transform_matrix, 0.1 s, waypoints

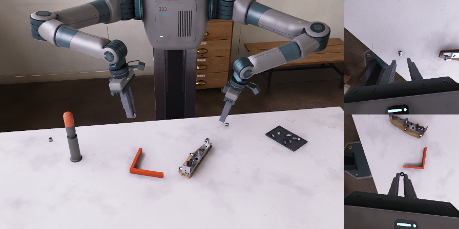R 593 -183 183, 4 16 -99, 96 -28 0, 15. L 433 207 51, -10 -23 -97, 92 -39 0, 40. Base. Camera 1829 -33 1032, -82 1 -57, 1 100 -1
right matrix: 0.280 0.959 0.042 0.593 0.946 -0.283 0.160 -0.183 0.165 -0.005 -0.986 0.183; gripper: 0.015
left matrix: 0.381 0.919 -0.099 0.433 0.891 -0.393 -0.225 0.207 -0.246 -0.002 -0.969 0.051; gripper: 0.040
base: 0.000 0.000 0.000

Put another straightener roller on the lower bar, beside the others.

right matrix: 0.357 0.932 0.065 0.634 0.918 -0.363 0.160 -0.063 0.173 0.002 -0.985 0.183; gripper: 0.013
left matrix: 0.388 0.916 -0.100 0.433 0.889 -0.401 -0.221 0.207 -0.243 -0.003 -0.970 0.051
base: -0.001 0.000 0.000
